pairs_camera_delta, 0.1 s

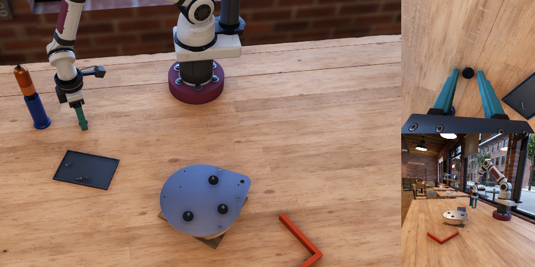R -336 -37 1255, 1 64 77, 38 71 -60, 36. Camera 954, 0 -64 -77

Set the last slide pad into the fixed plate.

position x=+0 y=+0 z=+0 grip=-36
